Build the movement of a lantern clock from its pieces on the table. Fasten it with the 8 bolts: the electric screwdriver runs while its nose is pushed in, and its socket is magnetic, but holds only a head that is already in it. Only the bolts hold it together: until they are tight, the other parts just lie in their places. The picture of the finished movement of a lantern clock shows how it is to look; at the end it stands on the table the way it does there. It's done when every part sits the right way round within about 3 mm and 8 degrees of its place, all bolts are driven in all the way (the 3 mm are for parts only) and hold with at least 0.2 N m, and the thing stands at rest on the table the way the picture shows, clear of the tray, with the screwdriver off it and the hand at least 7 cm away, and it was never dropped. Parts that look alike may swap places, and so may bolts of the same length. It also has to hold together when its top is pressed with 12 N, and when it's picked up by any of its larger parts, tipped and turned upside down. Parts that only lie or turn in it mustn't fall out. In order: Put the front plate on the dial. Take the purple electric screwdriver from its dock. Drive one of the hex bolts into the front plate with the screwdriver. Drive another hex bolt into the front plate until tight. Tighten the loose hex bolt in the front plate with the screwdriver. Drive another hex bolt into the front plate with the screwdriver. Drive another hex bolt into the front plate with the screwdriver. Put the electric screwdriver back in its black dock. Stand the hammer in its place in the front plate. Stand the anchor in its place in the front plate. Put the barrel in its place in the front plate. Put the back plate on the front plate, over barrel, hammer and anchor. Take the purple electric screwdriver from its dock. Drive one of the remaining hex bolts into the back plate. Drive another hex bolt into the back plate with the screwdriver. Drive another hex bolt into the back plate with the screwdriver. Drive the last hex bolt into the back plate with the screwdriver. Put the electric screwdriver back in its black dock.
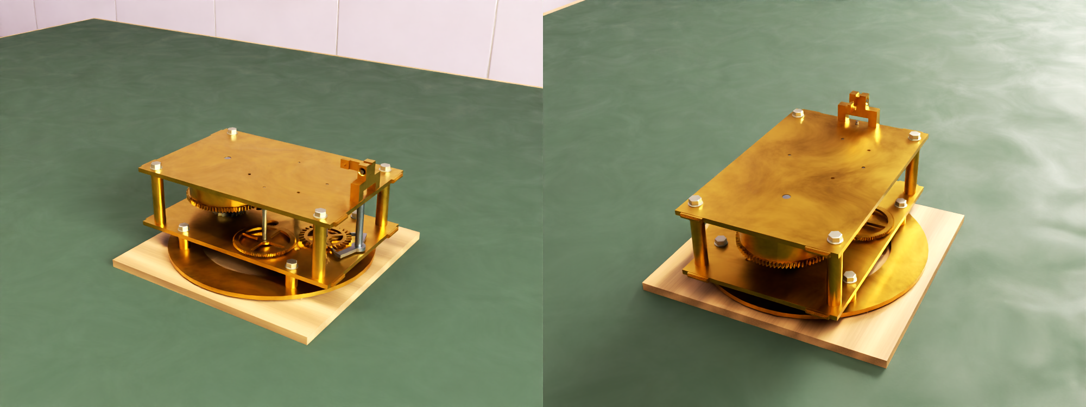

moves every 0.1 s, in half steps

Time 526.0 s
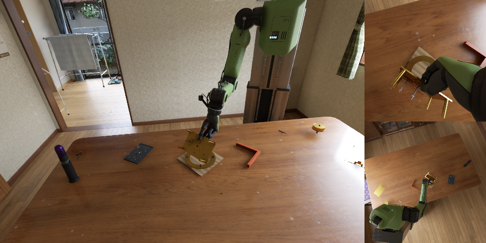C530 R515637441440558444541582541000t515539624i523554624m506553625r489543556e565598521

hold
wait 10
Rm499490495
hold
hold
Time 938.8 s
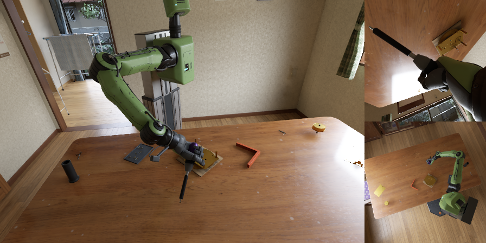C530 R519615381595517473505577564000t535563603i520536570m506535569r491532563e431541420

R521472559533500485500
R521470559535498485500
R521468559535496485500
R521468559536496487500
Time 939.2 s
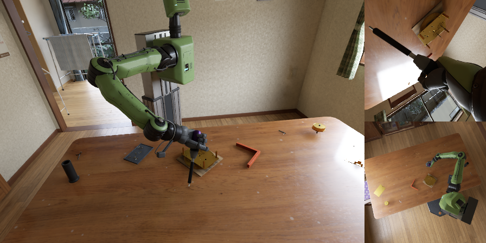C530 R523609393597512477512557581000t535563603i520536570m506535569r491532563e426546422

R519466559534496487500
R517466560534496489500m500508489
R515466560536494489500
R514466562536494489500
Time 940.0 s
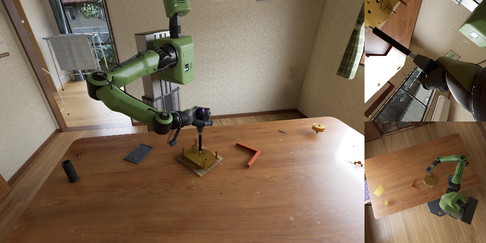C530 R530596417599505488511511599000t535563603i520536570m506535569r491532563e419559427

R505484526514496497500
R503490518510496498500
R501494510r500511491
hold
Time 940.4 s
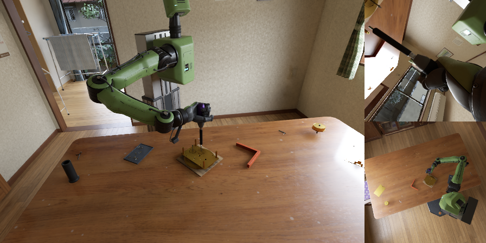C530 R530594421600503491509503600000t535563603i520536570m506535569r491532563e419562428

R500498502500500502500
hold
hold
Rm499508489r499511491
hold
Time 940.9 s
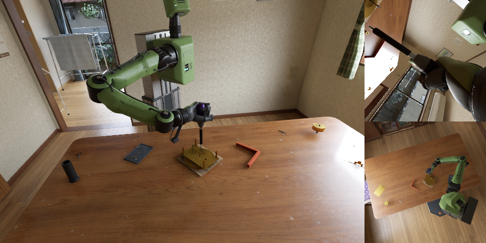C530 R531594421600503491508503600000t535563603i520536570m505535569r491532563e419562428

hold
hold
R500506502
R500520502m500508489e500522500
R500538500e500542500
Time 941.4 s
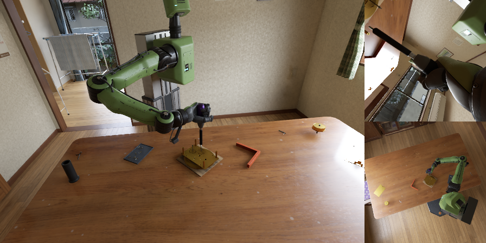C530 R530596421600503491509503600000t535563603i520536570m505535569r491532563e419563428

R501550498r498511491e500554500
R502550500e500554500
R502548501i502510486e500552500
R502538501e502544500
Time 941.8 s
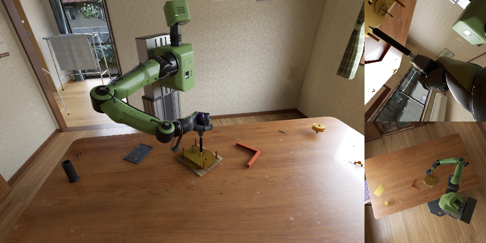C530 R530606421600503491509503600000t535563603i520536570m505535569r490532563e418574428

R502524500m501508489
hold
hold
hold
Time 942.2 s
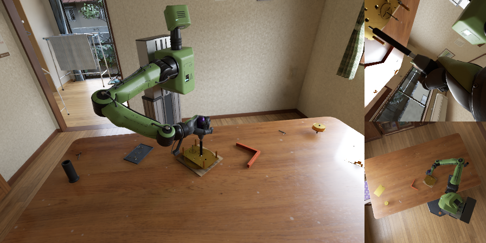C530 R530609421600503491509503600000t535563603i520536570m506535569r490532563e419577428

Rr499511491
hold
hold
Rm500508489
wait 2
Rr500511491
hold
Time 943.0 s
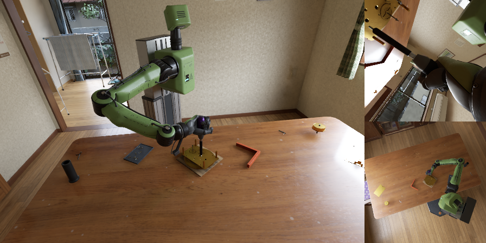C530 R530609421600503491509503600000t535563603i520536570m506535569r491532563e419577428

hold
hold
hold
hold
Rr499511491
Rm499508489
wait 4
Rm500508489r498511491
hold
hold
hold
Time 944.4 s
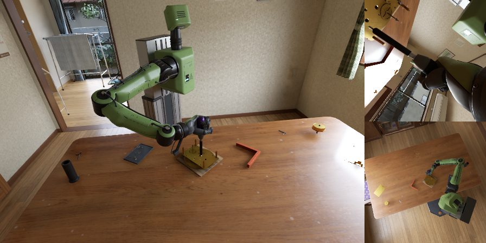C530 R530609421600503491509503600000t535563603i520536570m505535569r490532563e419577428

hold
hold
hold
hold
Rm501508489r499511491
Ri501510487
hold
hold
hold
hold
Rr500511491
Rm500508489
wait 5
Rr499511491
hold
Ri502510486
hold
hold
Rm499508489
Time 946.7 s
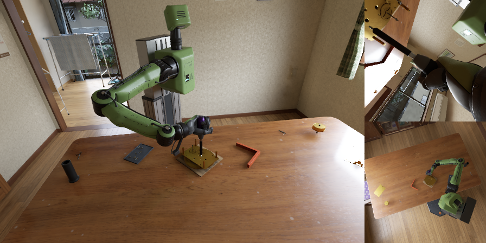C530 R530609421600503491509503600000t535563603i520536570m505535569r491532563e419577428

Rr498511491
hold
hold
hold
Rm500508489
hold
hold
hold
hold
Rr499511491
Rm501508489
Ri501510486
hold
Rr500512491
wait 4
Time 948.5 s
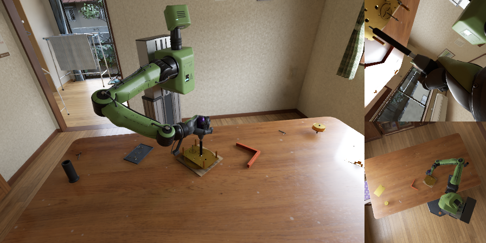C530 R530609421600503491509503600000t535563603i520536570m506535569r491532563e419577428

Rm500508489r499511491
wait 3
Rr498511491
hold
hold
Ri502509486
Rm499508489
hold
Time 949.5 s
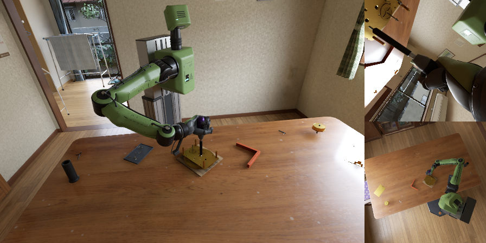C530 R530609421600503491509503600000t535563603i520536570m505535569r490532563e419577428

hold
hold
Rr499511491
Rm500508489
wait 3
Rr500511491
Rm501508489
hold
Ri501509486
hold
hold
Rr499511491
hold
Rm500508489
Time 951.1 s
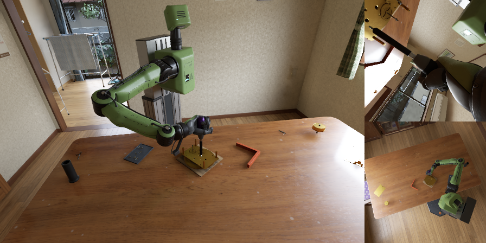C530 R530609421600503491509503600000t535563603i520536570m506535569r491532563e419577428

hold
hold
Rr498511491
hold
hold
Rm499508489
hold
hold
hold
Rr499511491
Rm500508489
hold
hold
hold
Rm501508489r500511491
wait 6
Rr499511491
hold
Rm500508489
hold
hold
hold
hold
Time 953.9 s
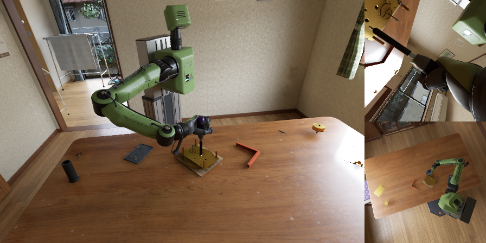C530 R530609421600503491509503600000t535563603i520536570m505535569r491532563e419577428

Rm499508489r498511491
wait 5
Rm500508489r499511491
hold
hold
Rm501508489
Ri502509486
hold
Rr500511491
hold
hold
hold
hold
Rr499511491
hold
Rm500508489
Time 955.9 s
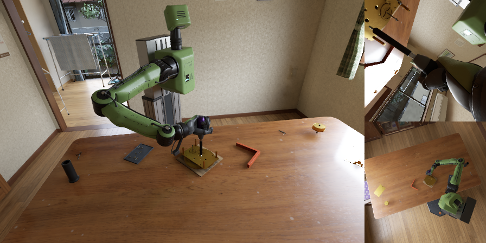C530 R530609421600503491509503600000t535563603i520536570m506535569r491532563e419577428

hold
hold
Rm499508489
Rr498511491
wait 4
Ri501509486
Rr499511491
Rm500508489
hold
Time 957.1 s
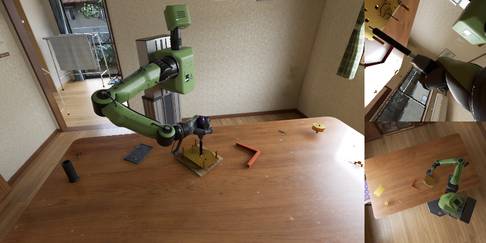C530 R530609421600503491509503600000t535563603i520536570m506535569r491532563e419577428

hold
Rm501508489
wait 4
Rr500511491
hold
hold
hold
Rr499511491
Rm500508489
hold
hold
hold
Rm499508489
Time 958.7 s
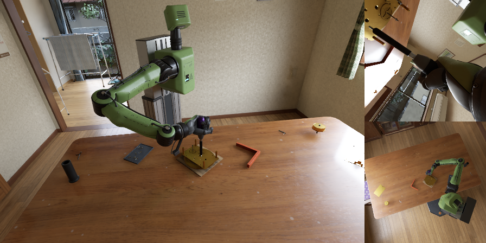C530 R530609421600503491509503600000t535563603i520536570m505535569r491532563e419577428

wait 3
Rr498511491
hold
hold
Rm500508489
Rr499511491
hold
Rm501508489
hold
hold
